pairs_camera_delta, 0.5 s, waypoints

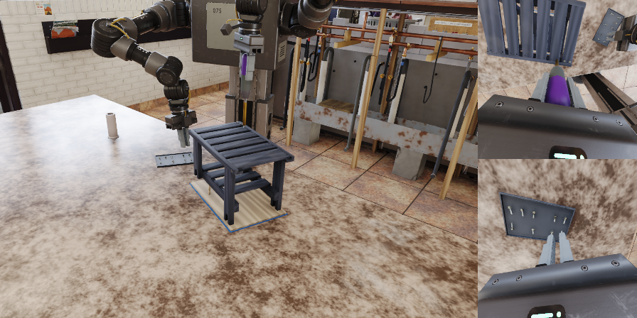R -205 -58 1370, 9 92 37, 73 -32 60, 10. L 22 -258 1100, -7 90 42, -42 -41 81, 33. Base. Camera 624, 3 -90 -44

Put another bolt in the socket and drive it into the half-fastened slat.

R: position x=-5 y=+20 z=+11 rotation rx=+4.7 ry=+15.7 rz=+14.8 grip=+1 | L: position x=+0 y=+1 z=+0 grip=-33 | base forward=+0 left=+0 turn_left=+0.0
